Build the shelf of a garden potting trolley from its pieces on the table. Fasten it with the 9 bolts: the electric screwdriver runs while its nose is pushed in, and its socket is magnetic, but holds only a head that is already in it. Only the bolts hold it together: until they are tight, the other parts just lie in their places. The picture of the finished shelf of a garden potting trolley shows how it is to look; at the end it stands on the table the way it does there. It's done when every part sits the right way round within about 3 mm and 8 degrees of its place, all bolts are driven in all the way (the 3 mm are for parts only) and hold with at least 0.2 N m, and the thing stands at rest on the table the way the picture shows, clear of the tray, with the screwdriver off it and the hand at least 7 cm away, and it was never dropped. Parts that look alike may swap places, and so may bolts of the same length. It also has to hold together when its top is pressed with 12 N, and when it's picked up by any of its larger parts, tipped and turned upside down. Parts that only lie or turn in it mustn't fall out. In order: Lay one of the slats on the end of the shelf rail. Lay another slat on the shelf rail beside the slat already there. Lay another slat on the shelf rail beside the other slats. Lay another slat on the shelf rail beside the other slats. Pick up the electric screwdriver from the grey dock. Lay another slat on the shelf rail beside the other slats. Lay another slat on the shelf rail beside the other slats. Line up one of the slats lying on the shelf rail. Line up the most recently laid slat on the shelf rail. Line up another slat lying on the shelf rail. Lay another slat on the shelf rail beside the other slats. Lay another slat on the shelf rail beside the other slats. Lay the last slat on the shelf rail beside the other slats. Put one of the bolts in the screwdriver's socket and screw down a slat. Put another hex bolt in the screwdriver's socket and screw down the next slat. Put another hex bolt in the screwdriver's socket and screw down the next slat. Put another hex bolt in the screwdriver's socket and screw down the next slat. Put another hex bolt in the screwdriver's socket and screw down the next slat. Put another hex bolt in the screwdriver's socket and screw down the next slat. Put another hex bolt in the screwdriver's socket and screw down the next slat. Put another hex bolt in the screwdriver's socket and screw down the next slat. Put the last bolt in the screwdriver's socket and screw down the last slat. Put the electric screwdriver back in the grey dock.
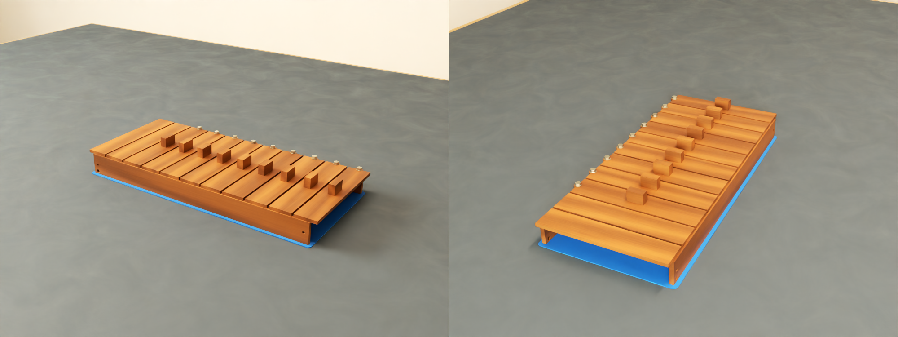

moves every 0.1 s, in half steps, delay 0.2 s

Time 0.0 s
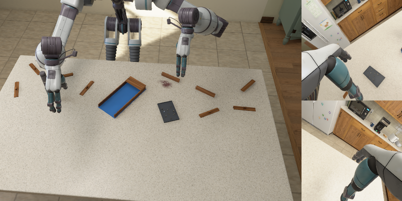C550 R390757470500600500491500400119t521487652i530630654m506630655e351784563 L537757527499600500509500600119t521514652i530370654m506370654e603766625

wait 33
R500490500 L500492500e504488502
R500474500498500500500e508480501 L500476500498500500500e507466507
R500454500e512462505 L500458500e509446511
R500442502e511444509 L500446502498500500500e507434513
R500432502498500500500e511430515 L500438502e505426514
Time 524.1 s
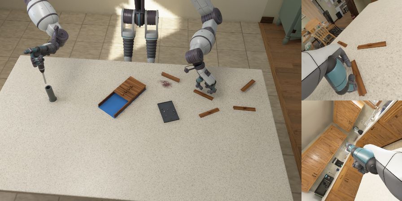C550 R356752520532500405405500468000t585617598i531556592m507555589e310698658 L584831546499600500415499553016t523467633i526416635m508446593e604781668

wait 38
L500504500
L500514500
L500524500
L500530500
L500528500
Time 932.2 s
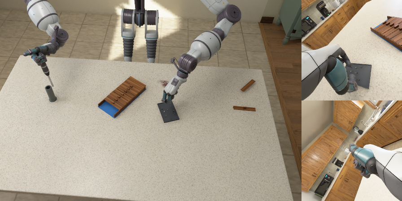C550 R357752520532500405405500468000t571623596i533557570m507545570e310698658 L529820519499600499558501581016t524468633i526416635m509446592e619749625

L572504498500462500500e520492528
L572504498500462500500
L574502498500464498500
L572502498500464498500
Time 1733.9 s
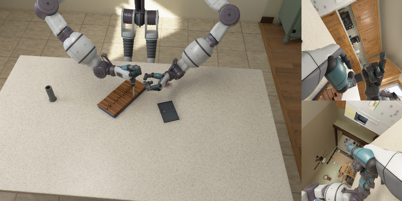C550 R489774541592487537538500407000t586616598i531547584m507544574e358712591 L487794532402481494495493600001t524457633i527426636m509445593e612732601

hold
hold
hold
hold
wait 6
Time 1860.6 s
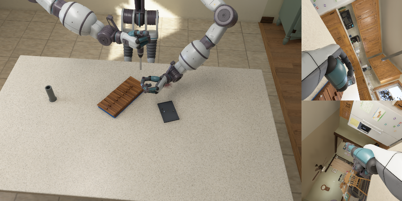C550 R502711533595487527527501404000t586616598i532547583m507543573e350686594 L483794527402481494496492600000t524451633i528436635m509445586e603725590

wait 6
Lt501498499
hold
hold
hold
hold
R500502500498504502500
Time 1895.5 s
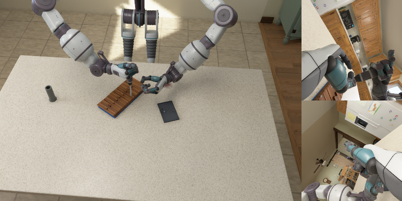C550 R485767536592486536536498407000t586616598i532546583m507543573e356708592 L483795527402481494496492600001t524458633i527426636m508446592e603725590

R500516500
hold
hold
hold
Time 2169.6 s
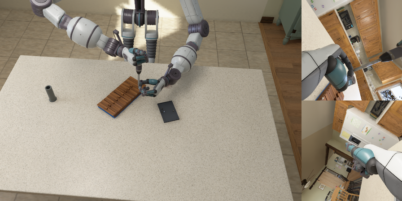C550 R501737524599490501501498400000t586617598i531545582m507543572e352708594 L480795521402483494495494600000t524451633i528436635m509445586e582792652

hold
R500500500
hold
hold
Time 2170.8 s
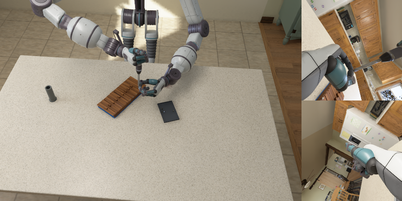C550 R501737524599490501501498400000t586617598i531545582m507543572e352708594 L480795521402483494495494600000t524451633i528436635m509445586e582792652

hold
hold
hold
Lt500498499
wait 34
Lt501498500
hold
hold
hold
hold
R500498500
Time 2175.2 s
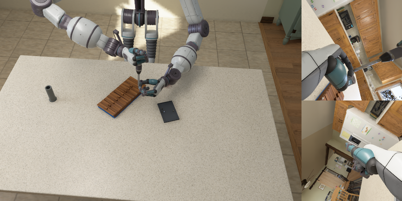C550 R501737524599490501501498400000t586617598i531545582m507543572e352708594 L480795521402483494495494600000t524451634i528435636m509445586e582792652

R500492500
R500482500
R500468502
R500456502e496468498
R500446500
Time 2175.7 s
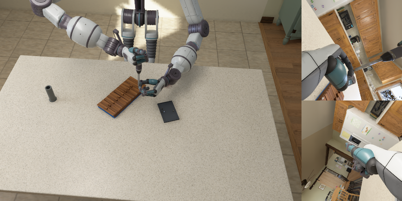C550 R501735524599490501501498400000t586617598i531545582m507543572e352707594 L480795521402483494495494600000t525451634i528435636m509445586e582792651

R502442500
R502440500e494456499
R500440500
R498446500
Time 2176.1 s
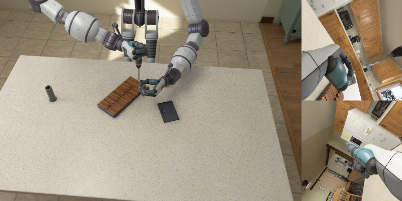C550 R501725524599490501501498400000t586617598i531545582m507543572e350701595 L480795521402483494495494600000t525451634i528435636m509445586e582792652

R498460500e496468500
R500474500i501501495
R500484500
R500492500
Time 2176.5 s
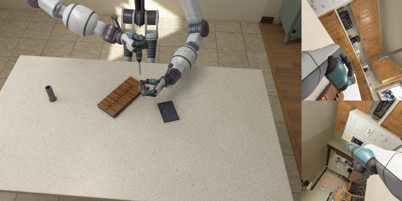C550 R501714524599490501501498400000t585617598i531545581m507543572e349693595 L480795521402483494495494600000t525451634i528435636m509445586e582792652

hold
hold
hold
hold
Lt500499499
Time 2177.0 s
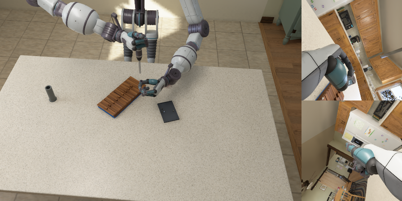C550 R501712524599490501501498400000t585617598i532545580m507543572e349692595 L480795521402484494495494600000t525451633i528436636m509445586e582792651

hold
hold
Lt500498499
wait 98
Lt499498499
hold
hold
hold
hold
Lt501498499
hold
hold
hold
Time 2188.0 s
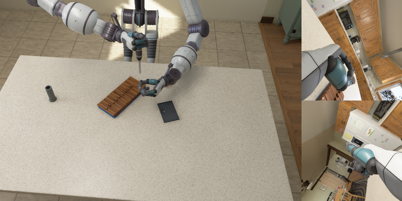C550 R501712524599490501501498400000t585617598i532545580m507543572e349692595 L480795521402484494495494600000t523451633i528435636m509445586e582792651

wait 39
R500500500
R498508500 Lt501498499
R496518500
R494534501e500518502
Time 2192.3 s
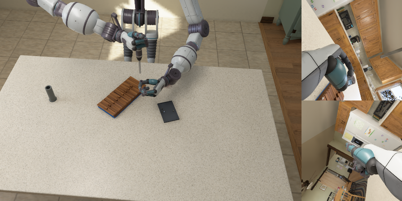C550 R501712524599490501501498400000t585617598i532545580m507543572e349692595 L480795521402484494495494600000t524451633i528435636m509445586e582792651

R492548499502500502500
R492558497
R492564499e502538502
R492554501
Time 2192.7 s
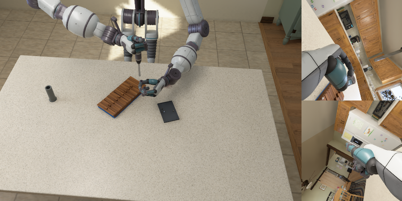C550 R500719524599490501501499400000t585617598i532545580m507543572e349696595 L480794521402484494495494600000t524451633i528436635m509445586e582792651

R494540501500502502500
R498526500
R500516502
hold
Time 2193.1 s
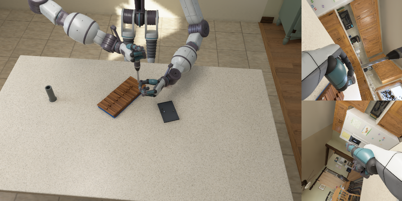C550 R498731523599490501501499400000t585617598i532545580m507543572e349704596 L480795521402484494495494600000t524451633i528436635m509445586e582792651

R500502500
Li500501500
hold
hold
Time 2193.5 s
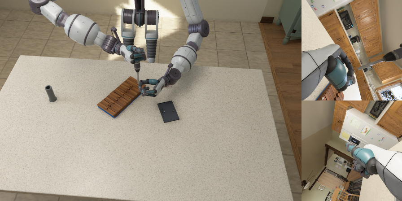C550 R499733523600490501501499400000t585617598i532545580m507543572e350705596 L480795521402484494495494600000t524451633i528436635m509445586e582792651

hold
hold
hold
hold
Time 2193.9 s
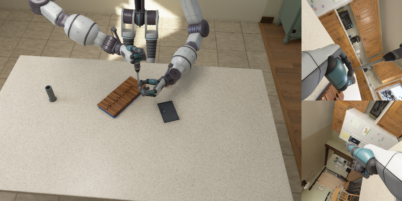C550 R499733523600490501501499400000t585617598i532545580m507543572e350705596 L480795521402484494495494600000t524451633i528435636m509445586e582792651

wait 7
Li500502498
hold
Li500502499
hold
hold
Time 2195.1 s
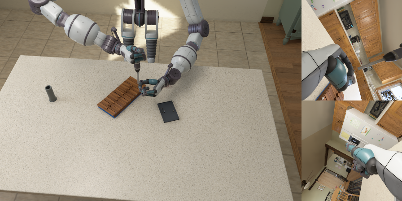C550 R499733523600490501501499400000t585617598i532545580m507543572e350705596 L480795521402484494495494600000t524451633i528435635m509445586e582792651

hold
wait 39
Lt500499500
hold
hold
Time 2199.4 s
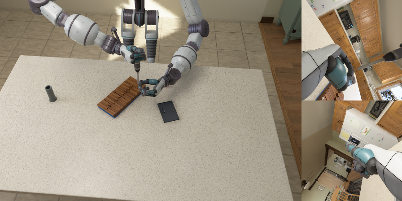C550 R499733523600490501501499400000t585617598i532545580m507543572e350705596 L480795521402484494495494600000t524451633i528436636m509445586e582792651

hold
hold
hold
hold
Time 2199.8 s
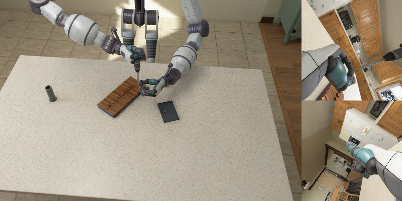C550 R499733523600490501501499400000t585617598i532545580m507543572e350705596 L480795521402484494495494600000t524451634i528436636m509445586e582792651

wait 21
Lt501498499
hold
hold
hold
hold
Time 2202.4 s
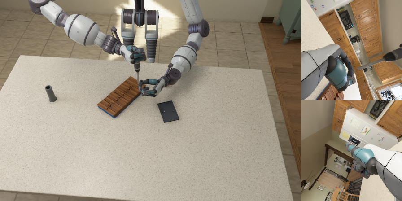C550 R499733523600490501501499400000t585617598i532545580m507543572e350705596 L480795521402484494495494600000t524451634i528436636m509445586e582792651

hold
hold
hold
hold
Lt500498499
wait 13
R500502500
R500506500
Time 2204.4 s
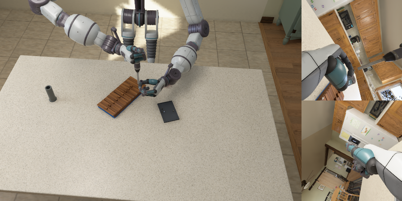C550 R499733523600490501501499400000t585617598i532545580m507543572e350705596 L480795521402484494495494600000t524451633i528436636m509445586e582792651

R500510502
R500512502
R500510500
hold
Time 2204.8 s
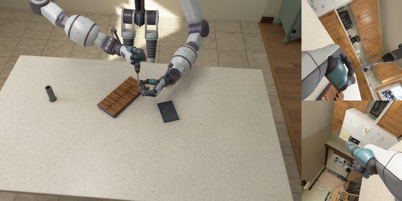C550 R499735524600490501501499400000t585617598i532545580m507543572e350706596 L480795521402484494495494600000t524451633i528436636m509445586e582792651

R500502500
hold
hold
hold
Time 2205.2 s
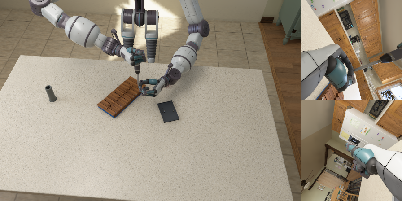C550 R499736523600490501501499400000t585617598i532545580m507543572e350707596 L480795521402484494495494600000t524451633i528436636m509445586e582792651

hold
hold
R500500500
hold
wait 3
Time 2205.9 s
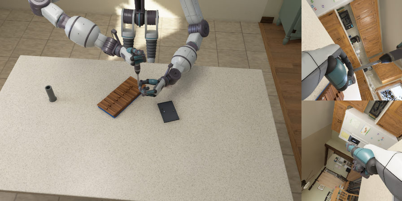C550 R499737523600490501501499400000t585617598i532545580m507543572e350708596 L480795521402484494495494600000t524451633i528436636m509445586e582792651

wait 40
R500500502
hold
R500502500
hold
